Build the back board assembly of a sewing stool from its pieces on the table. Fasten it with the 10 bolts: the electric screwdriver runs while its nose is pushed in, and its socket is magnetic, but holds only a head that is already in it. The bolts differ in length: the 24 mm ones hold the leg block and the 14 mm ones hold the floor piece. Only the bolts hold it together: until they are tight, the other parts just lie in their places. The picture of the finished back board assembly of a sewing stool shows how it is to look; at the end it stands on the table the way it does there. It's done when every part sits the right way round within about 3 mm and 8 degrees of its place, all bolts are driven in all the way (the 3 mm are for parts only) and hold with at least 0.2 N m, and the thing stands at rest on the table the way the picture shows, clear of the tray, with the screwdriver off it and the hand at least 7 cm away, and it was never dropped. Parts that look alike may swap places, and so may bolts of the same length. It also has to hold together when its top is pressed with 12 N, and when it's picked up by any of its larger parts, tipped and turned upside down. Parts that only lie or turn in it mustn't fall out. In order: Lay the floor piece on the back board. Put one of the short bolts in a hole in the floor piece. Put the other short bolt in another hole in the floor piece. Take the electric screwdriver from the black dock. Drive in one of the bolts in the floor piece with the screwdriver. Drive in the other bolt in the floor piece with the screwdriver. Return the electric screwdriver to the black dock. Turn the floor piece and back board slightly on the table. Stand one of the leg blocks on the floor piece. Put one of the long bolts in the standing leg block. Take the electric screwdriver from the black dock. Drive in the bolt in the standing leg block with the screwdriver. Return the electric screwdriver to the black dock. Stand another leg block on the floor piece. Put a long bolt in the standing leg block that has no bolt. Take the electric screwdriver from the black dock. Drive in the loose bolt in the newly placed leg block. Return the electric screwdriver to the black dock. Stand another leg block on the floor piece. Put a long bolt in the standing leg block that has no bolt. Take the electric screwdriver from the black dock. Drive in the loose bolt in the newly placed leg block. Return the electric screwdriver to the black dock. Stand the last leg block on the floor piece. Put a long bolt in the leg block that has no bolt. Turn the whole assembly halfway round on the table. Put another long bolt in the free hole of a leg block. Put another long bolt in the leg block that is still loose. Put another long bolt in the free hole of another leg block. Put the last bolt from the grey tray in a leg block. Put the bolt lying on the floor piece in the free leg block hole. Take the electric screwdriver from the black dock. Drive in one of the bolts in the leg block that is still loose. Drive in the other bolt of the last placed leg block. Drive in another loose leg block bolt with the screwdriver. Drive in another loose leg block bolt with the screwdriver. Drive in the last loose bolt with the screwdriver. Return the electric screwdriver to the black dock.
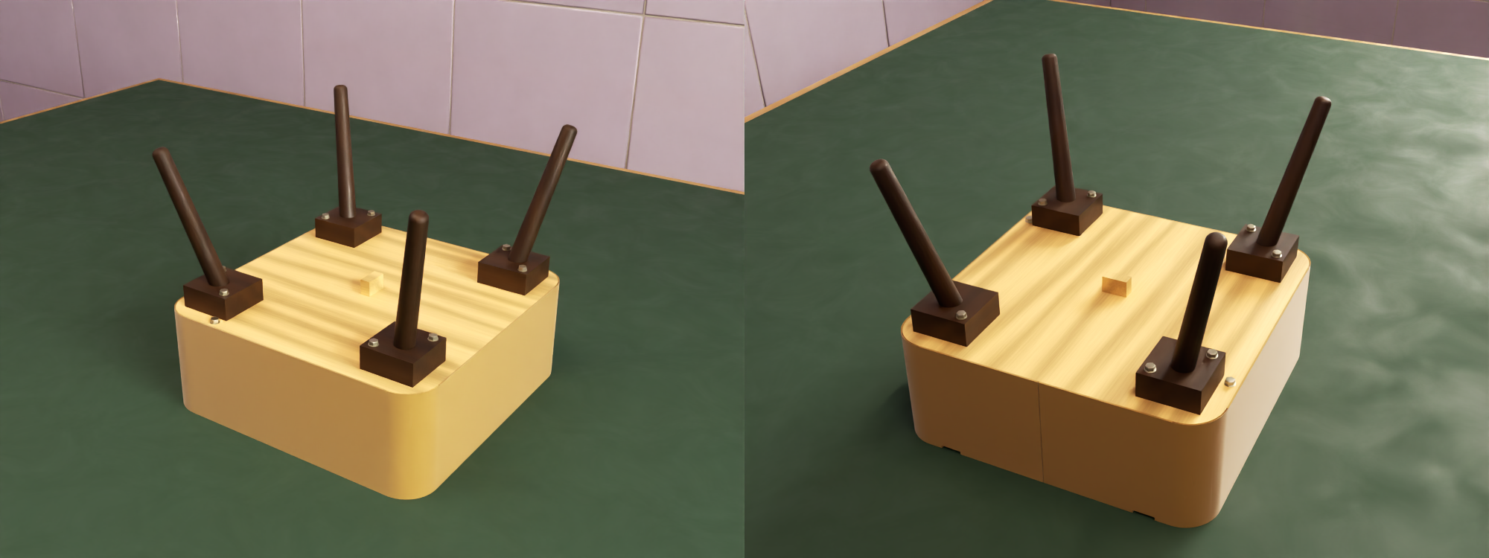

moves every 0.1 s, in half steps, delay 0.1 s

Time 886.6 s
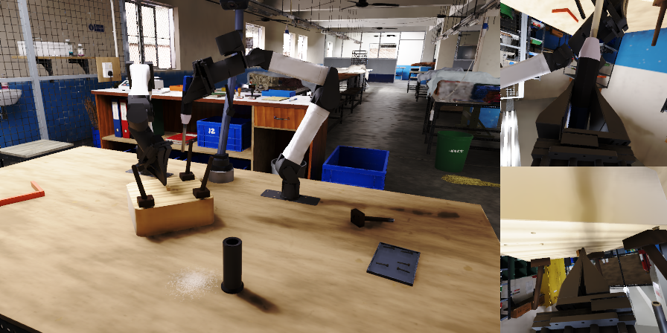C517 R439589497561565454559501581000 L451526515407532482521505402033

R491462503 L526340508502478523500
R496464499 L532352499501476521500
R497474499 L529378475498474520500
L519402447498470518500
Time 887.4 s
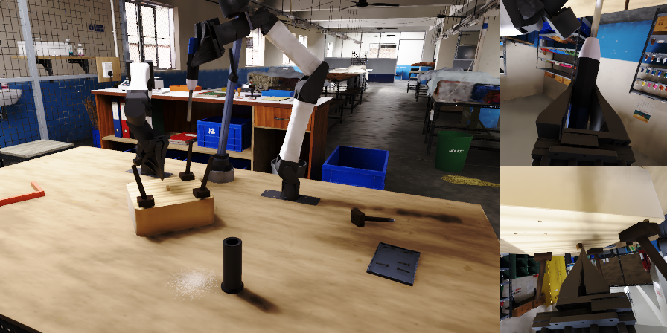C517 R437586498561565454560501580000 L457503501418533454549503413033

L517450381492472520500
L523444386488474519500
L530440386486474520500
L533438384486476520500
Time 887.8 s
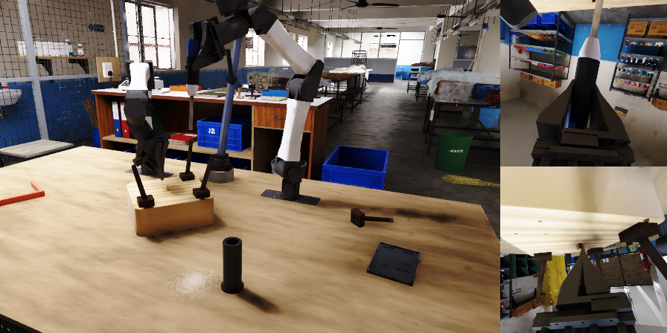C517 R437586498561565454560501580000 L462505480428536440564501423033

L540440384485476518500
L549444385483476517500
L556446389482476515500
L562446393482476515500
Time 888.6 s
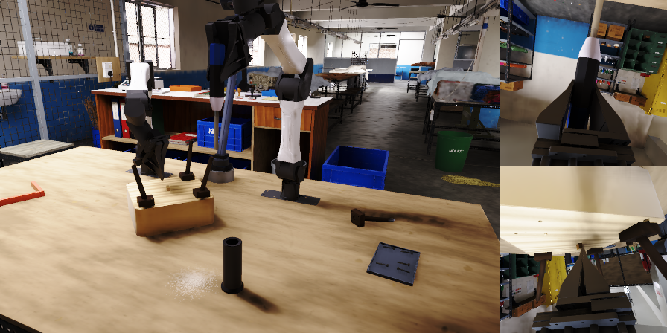C517 R437586498561565454560501580000 L482510440452540422585500448033

L513492392479488512500
L512502390482488509500
L513508392481488507500
L514508395481488507500
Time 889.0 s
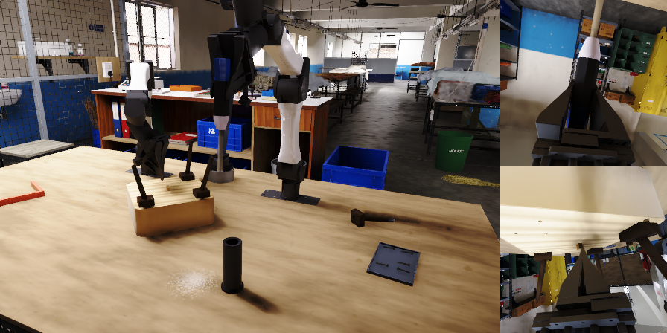C517 R437586498561565454560501580000 L485518424458540418589500455033

L518510400481488507500
L522510401481488507500
L523510409479490507500
L521506422479492507500
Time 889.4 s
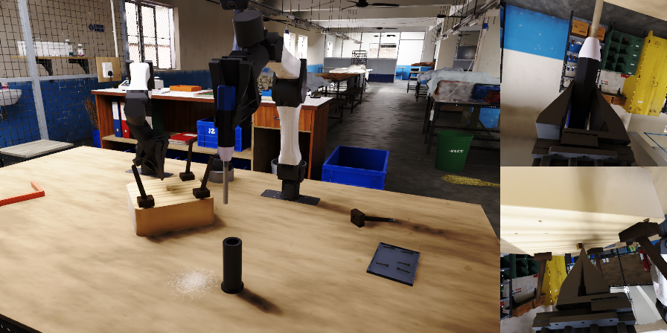C517 R437586498561565454560501580000 L489531407466542416593500463033

L517490445477494506500
L510466469473498507500
L502452482
L501446491
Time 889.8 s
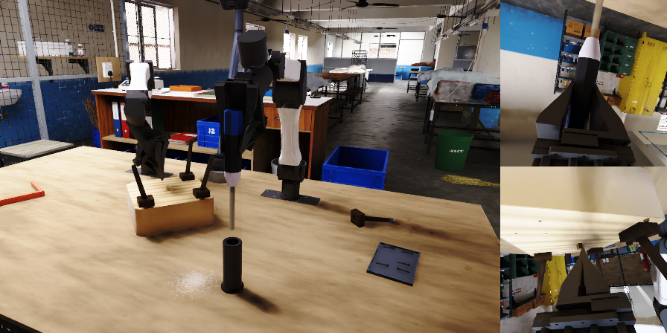C517 R437586498561565454560501580000 L492539401468541414594500465033

hold
hold
L499410492
hold
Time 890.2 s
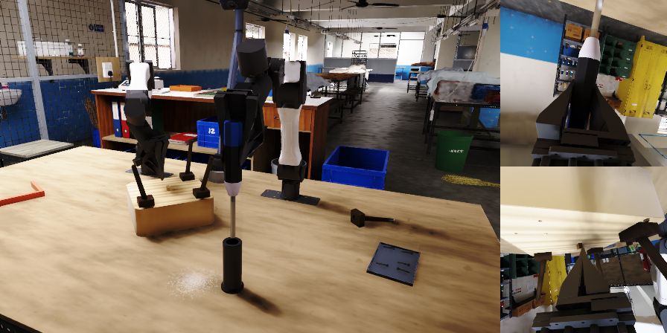C517 R437586498561565454560501580000 L492543402469543415594500465033

hold
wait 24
L498412494470500511500
L495414493
L494418494
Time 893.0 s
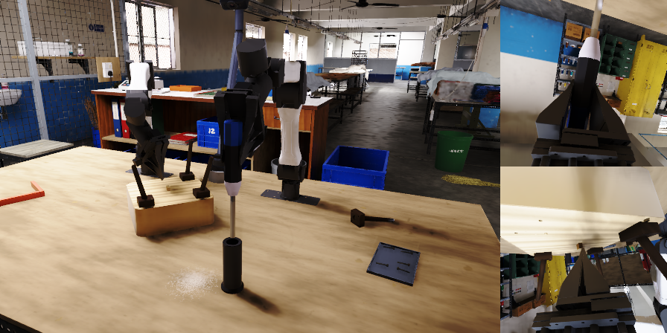C517 R437585498561565454560501580000 L491542402469542415594500465033

L494422496
L494428496
L492434494
L491436493
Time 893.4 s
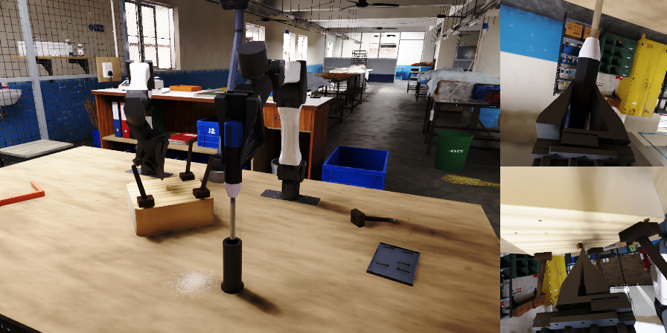C517 R437585498561565454560501580000 L491544402469542415594500465033

L494438494
L495442493
L497448491
L496452489
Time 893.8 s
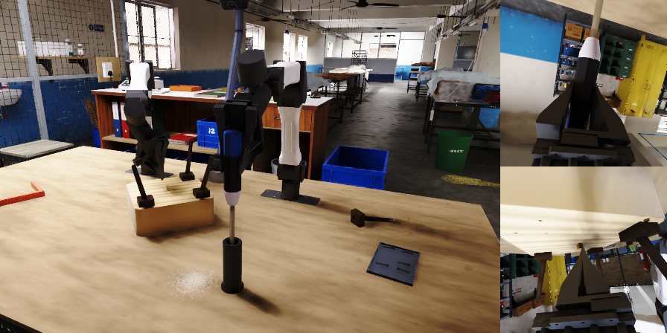C517 R437585498561565454560501580000 L491548402469542415594500465033

L494456489
L494458489
L497458486
L495462485474498509500
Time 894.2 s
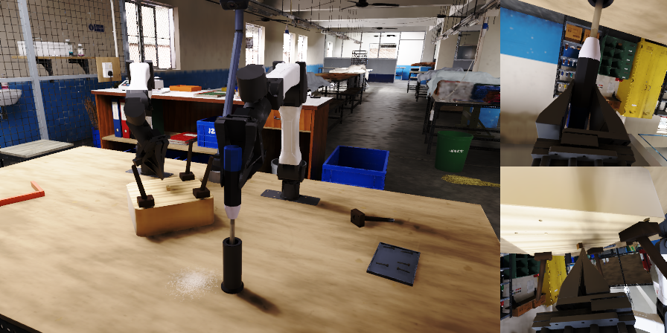C517 R437585498561564454560501580000 L491555402469542415594500465033

L491470482475498509500
L495472480475498509500
L495470480
L493466481
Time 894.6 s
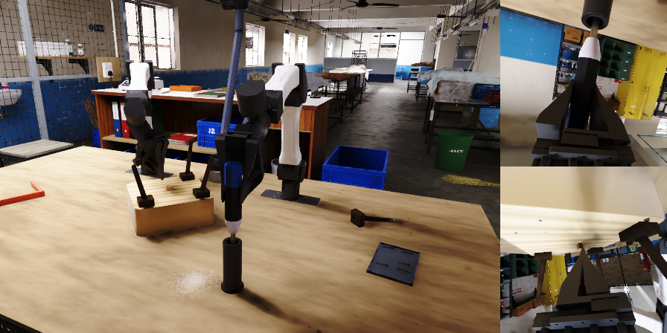C517 R437585498561564454560501580000 L492563402469542415594499466033

L491462482
L493454479
L494450477
L490452478479500507500
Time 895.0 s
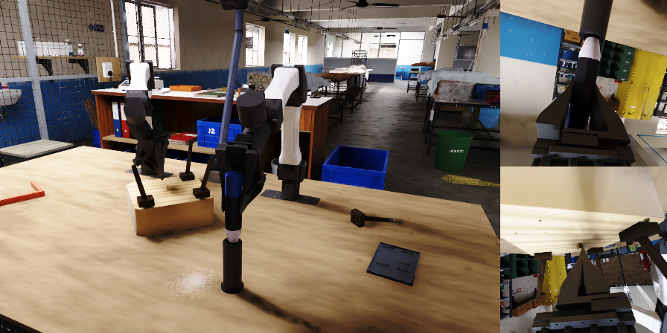C517 R437585498561564454560501580000 L492568402469542414594499466033

L495460479
L495466480481500507500
L491470482483500506500
L491464482
